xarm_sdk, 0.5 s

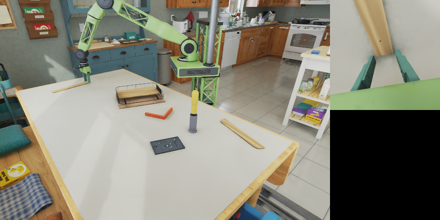R 916 -120 10, 0 -1 -100, 63 -78 1, 52. Base. Camera 453 1615 600, -11 -88 -47, -99 13 -1
arm.set_servo_cartesian([916.1, -119.9, 10.4, 179.6, 0.1, 39.1])
arm.set_gripper_position(423)
base.move(0.0, 0.0, 0.0)

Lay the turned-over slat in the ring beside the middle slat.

arm.set_servo_cartesian([930.9, -108.7, 19.9, 179.7, 0.1, 39.1])
arm.set_gripper_position(450)
